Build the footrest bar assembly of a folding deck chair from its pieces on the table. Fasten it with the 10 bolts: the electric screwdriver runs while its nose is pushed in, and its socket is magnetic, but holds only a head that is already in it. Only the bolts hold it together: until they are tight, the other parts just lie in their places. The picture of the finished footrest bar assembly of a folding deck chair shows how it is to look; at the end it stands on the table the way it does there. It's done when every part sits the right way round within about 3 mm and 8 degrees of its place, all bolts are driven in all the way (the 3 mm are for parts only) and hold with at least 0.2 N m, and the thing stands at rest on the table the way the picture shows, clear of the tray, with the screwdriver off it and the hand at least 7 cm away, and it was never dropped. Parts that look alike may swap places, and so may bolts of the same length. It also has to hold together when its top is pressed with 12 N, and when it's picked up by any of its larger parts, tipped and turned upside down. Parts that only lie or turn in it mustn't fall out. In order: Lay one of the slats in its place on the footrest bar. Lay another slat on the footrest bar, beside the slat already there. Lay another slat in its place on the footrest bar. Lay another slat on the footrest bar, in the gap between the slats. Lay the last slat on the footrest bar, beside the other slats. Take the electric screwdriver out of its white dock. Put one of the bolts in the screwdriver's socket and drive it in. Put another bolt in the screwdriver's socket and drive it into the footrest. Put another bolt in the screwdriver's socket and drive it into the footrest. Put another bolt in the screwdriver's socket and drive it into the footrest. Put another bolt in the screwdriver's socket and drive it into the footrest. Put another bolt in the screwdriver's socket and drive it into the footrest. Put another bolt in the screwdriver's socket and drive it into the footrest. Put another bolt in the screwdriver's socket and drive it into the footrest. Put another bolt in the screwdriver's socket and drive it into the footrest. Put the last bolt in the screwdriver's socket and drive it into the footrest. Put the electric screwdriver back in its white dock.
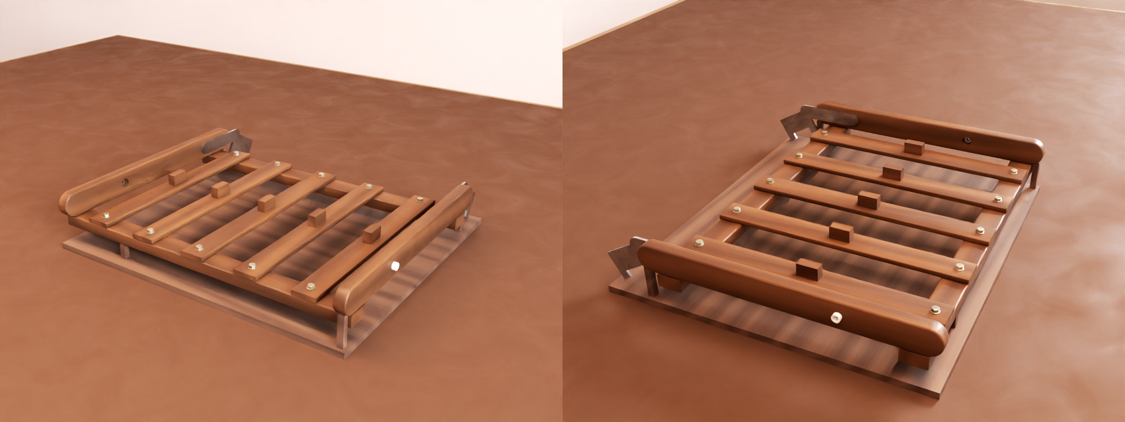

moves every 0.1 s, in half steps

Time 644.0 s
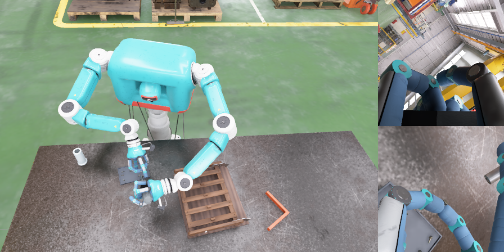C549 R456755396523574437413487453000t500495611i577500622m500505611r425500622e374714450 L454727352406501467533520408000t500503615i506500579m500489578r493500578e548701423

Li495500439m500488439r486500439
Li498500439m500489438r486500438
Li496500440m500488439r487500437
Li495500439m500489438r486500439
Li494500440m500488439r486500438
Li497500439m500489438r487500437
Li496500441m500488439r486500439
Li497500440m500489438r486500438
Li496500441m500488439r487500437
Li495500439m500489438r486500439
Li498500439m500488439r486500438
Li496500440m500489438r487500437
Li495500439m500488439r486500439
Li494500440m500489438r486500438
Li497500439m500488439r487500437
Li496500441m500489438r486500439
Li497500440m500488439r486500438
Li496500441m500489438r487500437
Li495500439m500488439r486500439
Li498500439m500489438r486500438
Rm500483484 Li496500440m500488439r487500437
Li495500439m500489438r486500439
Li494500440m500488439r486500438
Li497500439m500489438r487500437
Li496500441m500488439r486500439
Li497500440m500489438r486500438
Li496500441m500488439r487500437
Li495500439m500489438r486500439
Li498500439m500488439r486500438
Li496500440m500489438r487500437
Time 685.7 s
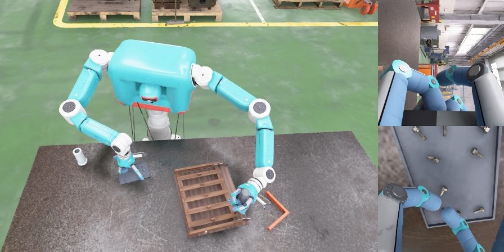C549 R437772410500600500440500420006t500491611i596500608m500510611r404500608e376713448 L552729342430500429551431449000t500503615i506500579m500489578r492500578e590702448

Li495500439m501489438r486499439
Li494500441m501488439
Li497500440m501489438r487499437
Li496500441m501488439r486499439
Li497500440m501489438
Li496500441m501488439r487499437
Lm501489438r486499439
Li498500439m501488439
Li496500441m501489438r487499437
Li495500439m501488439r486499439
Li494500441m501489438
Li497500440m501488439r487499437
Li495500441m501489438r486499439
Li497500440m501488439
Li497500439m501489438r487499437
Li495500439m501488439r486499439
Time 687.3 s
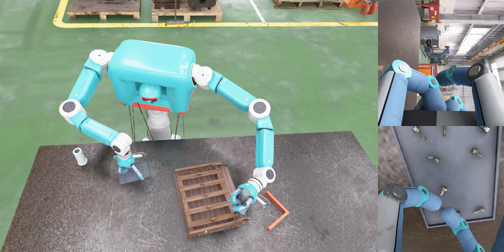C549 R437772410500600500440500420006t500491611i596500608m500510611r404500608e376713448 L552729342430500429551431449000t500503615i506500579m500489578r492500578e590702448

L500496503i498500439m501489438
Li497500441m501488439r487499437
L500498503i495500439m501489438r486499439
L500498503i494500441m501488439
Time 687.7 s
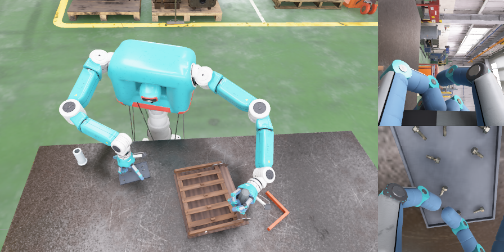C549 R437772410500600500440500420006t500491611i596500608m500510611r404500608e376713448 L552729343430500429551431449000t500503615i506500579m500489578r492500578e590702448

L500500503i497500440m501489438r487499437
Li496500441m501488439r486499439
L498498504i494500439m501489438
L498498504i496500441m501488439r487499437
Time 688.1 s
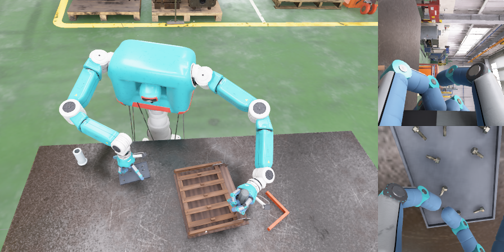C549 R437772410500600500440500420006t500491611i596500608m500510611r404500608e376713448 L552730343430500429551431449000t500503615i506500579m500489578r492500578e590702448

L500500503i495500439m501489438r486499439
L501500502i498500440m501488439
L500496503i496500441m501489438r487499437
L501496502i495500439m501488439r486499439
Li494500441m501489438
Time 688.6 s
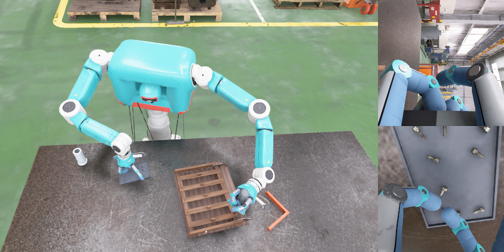C549 R437772410500600500440500420006t500491611i596500608m500510611r404500608e376713448 L552730343430501429551431449000t500503615i506500579m500489578r492500578e590702448

Li497500440m501488439r487499437
Li496500441m501489438r486499439
Li497500440m501488439
Li496500441m501489438r487499437
Lm501488439r486499439
Li498500439m501489438
Li496500441m501488439r487499437
Li495500439m501489438r486499439
Li494500441m501488439
Li497500440m501489438r487499437
Li495500441m501488439r486499439
Li497500440m501489438
Li497500439m501488439r487499437
Li495500439m501489438r486499439
Li498500439m501488439
Li497500441m501489438r487499437
Li495500439m501488439r486499439
Li494500441m501489438
Li497500440m501488439r487499437
Li496500441m501489438r486499439
Li494500439m501488439
Li496500441m501489438r487499437
Li495500439m501488439r486499439
Li498500440m501489438
Li496500441m501488439r487499437
Li495500439m501489438r486499439
Li494500441m501488439
Li497500440m501489438r487499437
Li496500441m501488439r486499439
L501494502i497500440m501489438
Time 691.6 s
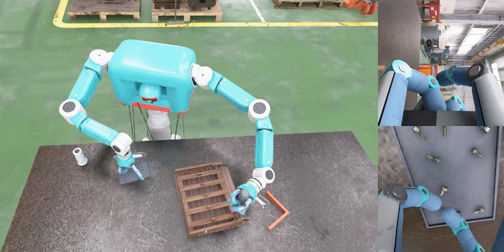C549 R437772410500600500440500420006t500491611i596500608m500510611r404500608e376713448 L552730343430501429551431449000t500503615i506500579m500489578r492500578e590702448

L503496500i496500441m501488439r487499437
L502496499m501489438r486499439
L497496500i498500439m501488439
L496496501i496500441m501489438r487499437
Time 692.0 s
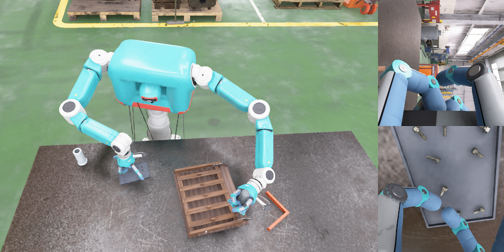C549 R437772410500600500440500420006t500491611i596500608m500510611r404500608e376713448 L552730342430501429551431449000t500503615i506500579m500489578r492500578e589703448

L494494502i495500439m501488439r486499439
L497496502i494500441m501489438
L501494502i497500440m501488439r487499437
L504496502i495500441m501489438r486499439
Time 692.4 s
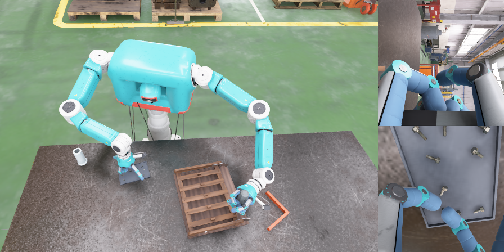C549 R437772410500600500440500420006t500491611i596500608m500510611r404500608e376713448 L552730342430501429551431449000t500503615i506500579m500489578r492500578e589703448

Li497500440m501488439
L502496503i497500439m501489438r487499437
L502496503i495500440m501488439r486499439
L501496504i498500439m501489438
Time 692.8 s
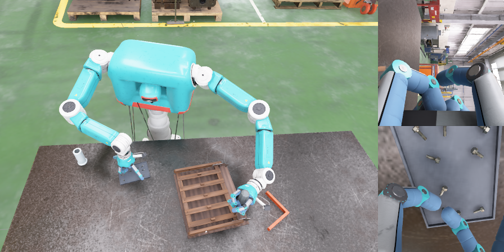C549 R437772410500600500440500420006t500491611i596500608m500510611r404500608e376713448 L552730342430500429551431449000t500503615i506500579m500489578r492500578e589703448

Li497500441m501488439r487499437
L498496504i495500439m501489438r486499439
L497498502i494500441m501488439
L497498502i497500440m501489438r487499437
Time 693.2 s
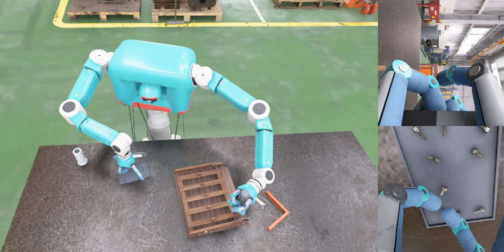C549 R437772410500600500440500420006t500491611i596500608m500510611r404500608e376713448 L552731342430500429551431449000t500503615i506500579m500489578r492500578e589703448

L498498501i496500441m501488439r486499439
Li494500439m501489438
L501496502i496500441m501488439r487499437
L501496502i495500439m501489438r486499439
L501498502i498500440m501488439
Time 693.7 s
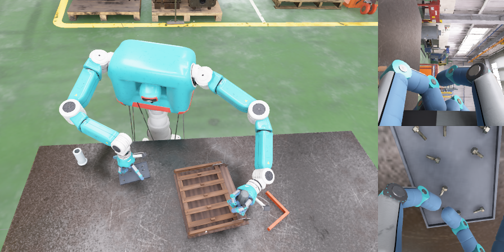C549 R437772410500600500440500420006t500491611i596500608m500510611r404500608e376713448 L552731342430500429551431449000t500503615i506500579m500489578r492500578e589703448

Li496500441m501489438r487499437
Li495500439m501488439r486499439
Li494500441m501489438
Li497500440m501488439r487499437
Li496500441m501489438r486499439e506572523
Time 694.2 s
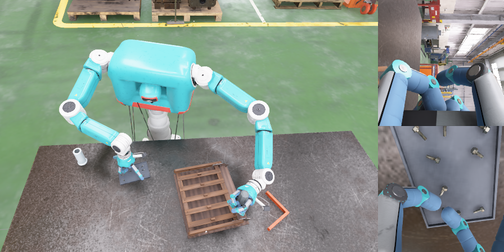C549 R437772410500600500440500420006t500491611i596500608m500510611r404500608e376713448 L551731342429501429551431449000t500503615i506500579m500489578r492500578e589704448

Li497500440m501488439
Li496500441m501489438r487499437
Lm501488439
Li498500439m501489438
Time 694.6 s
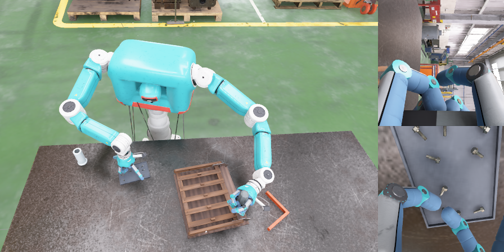C549 R437772410500600500440500420006t500491611i596500608m500510611r404500608e376712449 L552732342430501429551431449000t500503615i506500579m500489578r492500578e590713451

Li497500441m501488439
Li495500439m501489438
Li494500441m501488439
Li497500440m501489438
Li496500441m501488439r487499437
Li494500439m501489438r487499437
Li496500441m501488439r487499437
Lm501489438r487499437
Li498500439m501488439r487499437
Li497500441m501489438r487499437
Li495500439m501488439r487499437
Li494500441m501489438r487499437
Li497500440m501488439r487499437
Li496500441m501489438r487499437
Li494500439m501488439r487499437
Li496500441m501489438r487499437
Lm501488439r487499437
Li498500439m501489438r487499437
Li497500441m501488439r487499437
Li495500439m501489438r487499437
Li494500441m501488439r487499437
Li497500440m501489438r487499437
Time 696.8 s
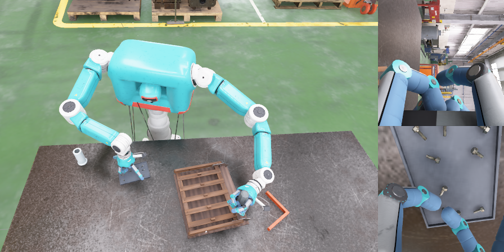C549 R437772410500600500440500420006t500491611i596500608m500510611r404500608e376712449 L552731342430500429551431449000t500503615i506500579m500489578r492500578e590713451

Li496500441m501488439r487499437
Li494500439m501489438r487499437
Li496500441m501488439r487499437
Lm501489438r487499437
Li498500439m501488439r487499437
Li497500441m501489438r487499437
Li495500439m501488439r487499437
Li494500441m501489438r487499437
Li497500440m501488439r487499437
Li496500441m501489438r487499437
Li494500439m501488439r487499437
Li496500441m501489438r487499437
Lm501488439r487499437
Li498500439m501489438r487499437
Li497500441m501488439r487499437
Li495500439m501489438r487499437
Li494500441m501488439r487499437
Li497500440m501489438r487499437
Li496500441m501488439r487499437
Li494500439m501489438r487499437
Li496500441m501488439r487499437
Lm501489438r487499437
Li498500439m501488439r487499437
Li497500441m501489438r487499437
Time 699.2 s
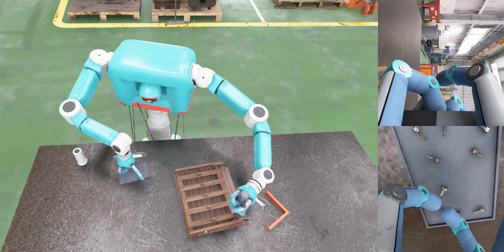C549 R437772410500600500440500420006t500491611i596500608m500510611r404500608e376712449 L552731342430500429551431449000t500503615i506500579m500489578r492500578e590713451

Li495500439m501488439r487499437
Li494500441m501489438r487499437
L500496503i497500440m501488439r487499437
Li496500441m501489438r487499437
L500498500i494500439m501488439r487499437
Li496500441m501489438r487499437
L500498500m501488439r487499437
Li498500440r487499438
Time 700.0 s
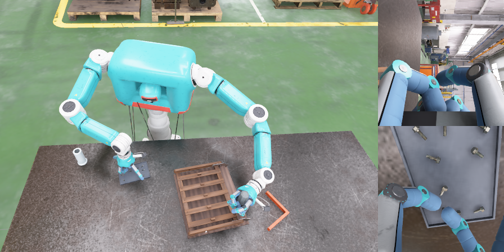C549 R437772410500600500440500420006t500491611i596500608m500510611r404500608e376712449 L552732342430501429551431449000t500503615i506500579m500489578r492500578e589713450

L500498503i496500441r487499438
L499496506i495500439r487499438
Li494500441r487499438
L502496506i497500440r487499438
Li496500441r487499438
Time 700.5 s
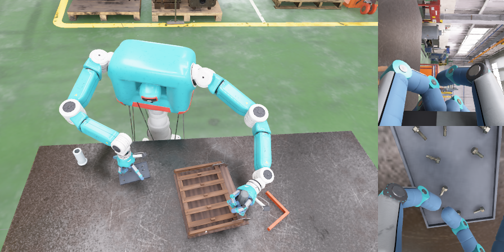C549 R437772410500600500440500420006t500491611i596500608m500510611r404500608e376712449 L552732342430501429551431449000t500503615i506500578m500489578r492500578e590713451

L501496504i497500440r487499438
L501496502i496500442r486499439
Li495500440r486499439
L500496500i498500440r486499439
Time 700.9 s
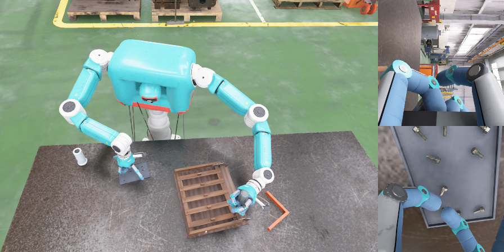C549 R437772410500600500440500420006t500491611i596500608m500510611r404500608e376712449 L552731342430500429551431449000t500503615i506500578m500489578r492500578e590713451

Li497500441
Li495500439r487499438
Li494500441r487499438
Li497500440r487499438
Li496500441r486499439e496536508
Li497500440r486499439
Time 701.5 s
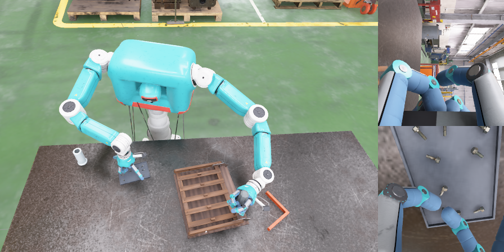C549 R437772410500600500440500420006t500491611i596500608m500510611r404500608e376712449 L551731342430501429551431449000t500503615i506500578m500489578r492500578e589716451

Li496500442r486499439
Li495500440r487499438
Li498500440r486499439
Li497500441r487499438
Li495500439r487499438
Li494500441r486499439
Li497500440
Li496500441r487499438
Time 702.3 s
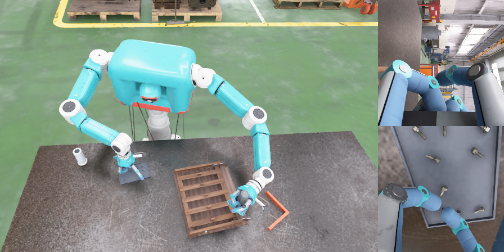C549 R437772410500600500440500420006t500491611i596500608m500510611r404500608e376712449 L552732342430501429551431449000t500503615i506500578m500489578r492500578e589718452

Li497500440r486499439
Li496500442r487499438
Li495500440r486499439
Li498500440r487499438
Li497500441r486499439
Li495500439r487499438
Li494500441r486499439
Li497500440r487499438
Li496500441r487499438
Li497500440r486499439
Li496500442
Li495500440r487499438
Li498500440r486499439
Li497500441r487499438
Li495500439r486499439
Li494500441r487499438
L501498502i497500440r486499439
L500502503i496500441r487499438
L500504503i497500440r487499438
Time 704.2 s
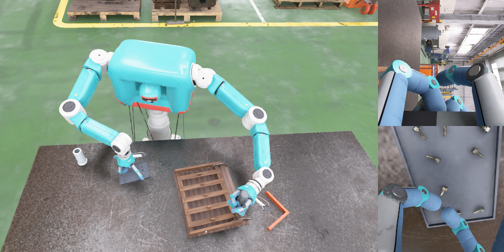C549 R437772410500600500440500420006t500491611i596500608m500510611r404500608e376712449 L552732342430501429551431449000t500503615i506500578m500489578r492500578e589718451

L501506502i496500442r486499439
Li495500440r487499438
L501504502i498500440r486499439
Li497500441r487499438
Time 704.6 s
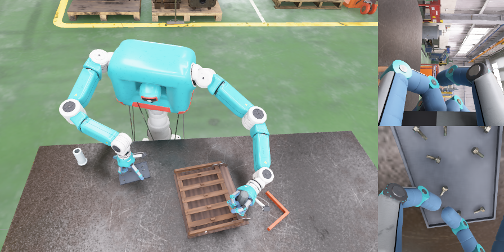C549 R437772410500600500440500420006t500491611i596500608m500510611r404500608e376713449 L552732342430501429551431449000t500503615i506500578m500489578r492500578e589718451

L502504503i495500439r486499439
L502506503i494500441r487499438
Li497500440r486499439
Li496500441r487499438
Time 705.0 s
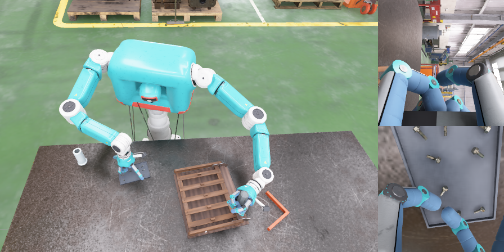C549 R437772410500600500440500420006t500491611i596500608m500510611r404500608e376713449 L552732342430501429551431449000t500503615i506500578m500489578r492500578e589718451

Li497500440r486499439
Li496500442r487499438
Li495500440r486499439
L501506502i498500440r487499438
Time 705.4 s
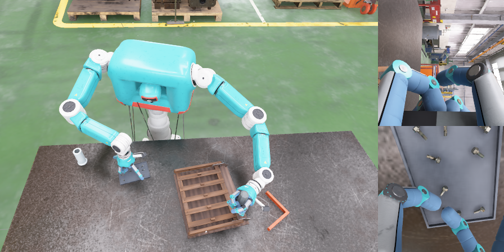C549 R437772410500600500440500420006t500491611i596500608m500510611r404500608e376713449 L552732342430501429551431449000t500503615i506500578m500489578r492500578e589718451

Li497500441r486499439
Li495500439r487499438
Li494500441r486499439
Li497500440r487499438
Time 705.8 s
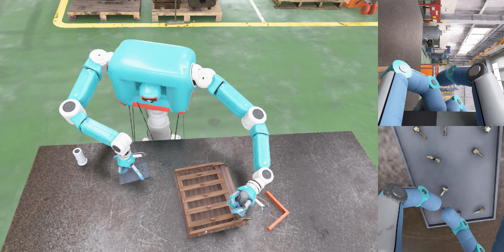C549 R437772410500600500440500420006t500491611i596500608m500510611r404500608e376713449 L552733342430501429551431449000t500503615i506500578m500489578r492500578e588718451

L502504503i496500441r486499439
Li497500440r487499438
Li496500442r486499439
L502506503i495500440r487499438
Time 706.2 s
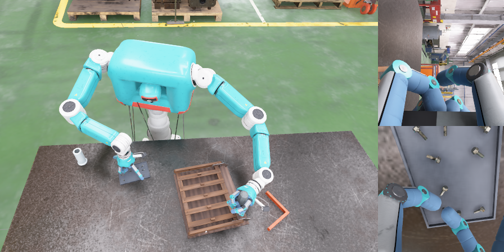C549 R437772410500600500440500420006t500491611i596500608m500510611r404500608e376713449 L552733342430501429551431449000t500503615i506500578m500489578r492500578e589718451

Li498500440r486499439
Li497500441r487499438
Li495500439r486499439
Li494500441r487499438
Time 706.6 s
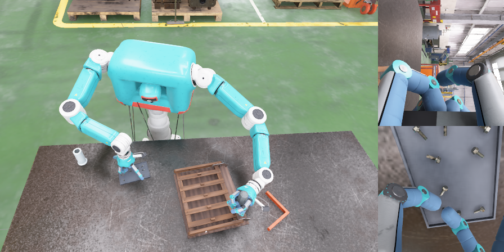C549 R437772410500600500440500420006t500491611i596500608m500510611r404500608e376713449 L552733342430501429551431449000t500503615i506500578m500489578r492500578e589718451

L501506502i497500440r486499439
Li496500441m501489439r487499438
Li497500440m501488440r486499439
Li496500442m501489439r487499438
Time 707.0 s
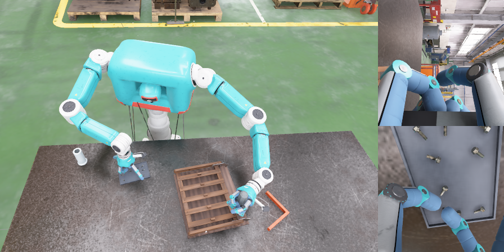C549 R437772410500600500440500420006t500491611i596500608m500510611r404500608e376713449 L552733342430501429551431449000t500503615i506500578m500489578r492500578e588718451

Li495500440m501488440r486499439
Li498500440m501489439r487499438
Li497500441m501488440r486499439
L502506503i495500439m501489439r487499438
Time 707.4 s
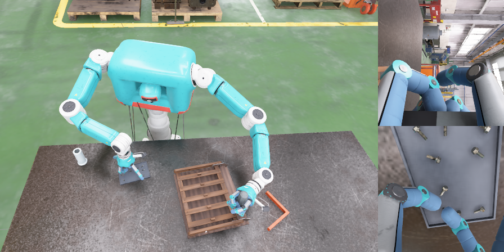C549 R437772410500600500440500420006t500491611i596500608m500510611r404500608e376713449 L552733342430501429551431449000t500503615i506500578m500489578r492500578e588718451

Li494500441m501488440r486499439
Li497500440m501489439r487499438
Li496500441m501488439r486499439
Li498500440m501489439r487499438
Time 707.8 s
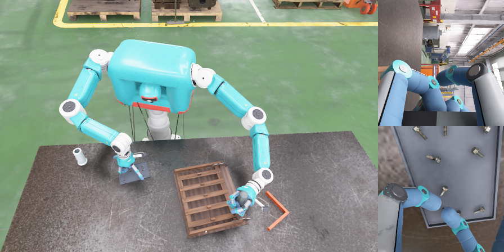C549 R437772410500600500440500420006t500491611i596500608m500510611r404500608e376713449 L552733342430501429551431449000t500503615i506500578m500489578r492500578e588719451

Li496500442m501488440r486499439
Li495500440m501489439
Li498500440m501488439r487499438
Li497500441m501489439r486499439
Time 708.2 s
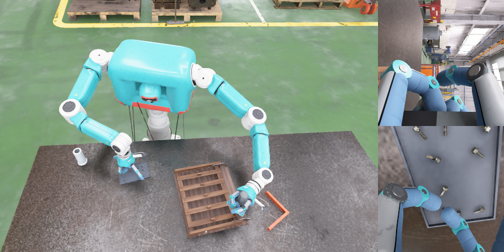C549 R437772410500600500440500420006t500491611i596500608m500510611r404500608e376713449 L552733342430501429551431449000t500503615i506500578m500489578r492500578e588719451

Li495500439m501488439r487499438
Li494500441m501489439r486499439e479562508
Li497500440m501488439r487499438
L508508501i496500441m501489439r486499439
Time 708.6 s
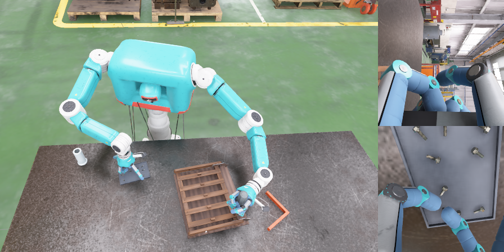C549 R437772410500600500440500420006t500491611i596500608m500510611r404500608e376712449 L552733342430501429551430449000t500503615i506500578m500489578r492500578e586725452

Li498500440m501488440r487499438
Li496500442m501489439r486499439
Li495500440m501488440r487499438
Li498500440m501489439r486499439
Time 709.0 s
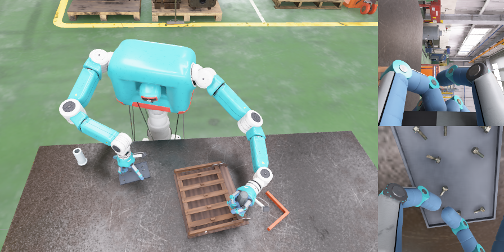C549 R437772410500600500440500420006t500491611i596500608m500510611r404500608e376712449 L552733342430501429551430449000t500503615i506500578m500489578r492500578e586726452

Li497500441m501488440r487499438
Li495500440m501489439r486499439
Li494500441m501488440r487499438
Li497500440m501489439r486499439
Li496500442m501488440r487499438
Li498500440m501489439r486499439
Li496500442m501488440r487499438
Li495500440m501489439r486499439
Li498500440m501488440r487499438
Li497500441m501489439r486499439
Li495500440m501488440r487499438
Li494500441m501489439r486499439
Li497500440m501488440r487499438
Li496500442m501489439r486499439
Li498500440m501488440r487499438
Li496500442m501489439r486499439
Li495500440m501488440r487499438
Li498500440m501489439r486499439
Li497500441m501488440r487499438
Li495500440m501489439r486499439
Li494500441m501488440r487499438
L502502503i497500440m501489439r486499439
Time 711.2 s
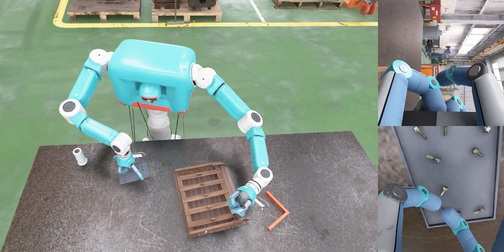C549 R437772410500600500440500420006t500491611i596500608m500510611r404500608e376712449 L552733342430501429551431449000t500503615i506500578m500489578r492500578e586726452

L504498502501500502500i496500442m501488440r487499438
L508496501503500505500i498500440m501489439r486499439
L514496500504500509500i496500442m501488440r487499438
L522496500503500515500i495500440m501489439r486499439
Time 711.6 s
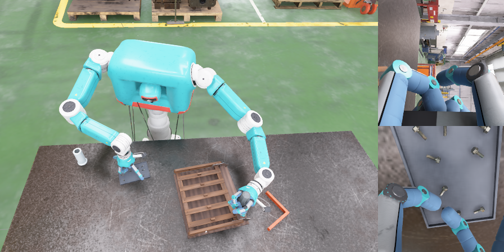C549 R437772410500600500440500420006t500491611i596500608m500510611r404500608e376712449 L554732342430498429554434448000t500503615i506500578m500489578r492500578e586726452

L525496497504500517500i498500440m501488440r487499438
L525496494505500518500i497500441m501489439r486499439
L525496494507500517500i495500440m501488440r487499438
L525498497507500517500i494500441m501489439r486499439
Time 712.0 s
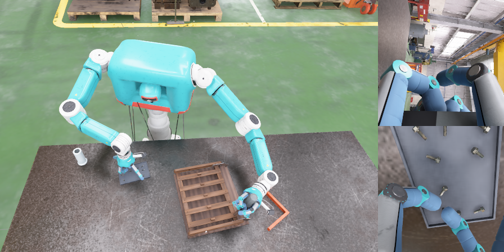C549 R437772410500600500440500420006t500491611i596500608m500510611r404500608e376712449 L559732340431492428563444446000t500503615i506500578m500489578r492500578e583727450

L525496497505500518500i497500440m501488440r487499438
L523498498505500518500i496500442m501489439r486499439
L520492498506500515500i498500440m501488440r487499438
L516480499505500511500i496500442m501489439r486499439
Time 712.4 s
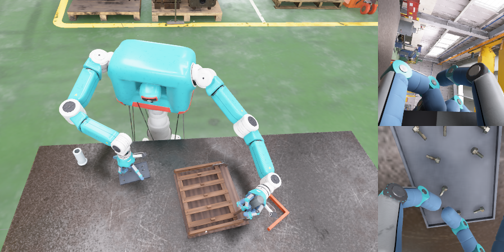C549 R437772410500600500440500420006t500491611i596500608m500510611r404500608e376712449 L563732339432485428569454444000t500503615i506500578m500489578r492500578e580727447

L510466498502500506500i495500440m501488440r487499438
L504456499i498500440m501488440r486499439
L501462502500502500500i497500441m501489439r487499438
L500482503i495500440m501488440r486499439
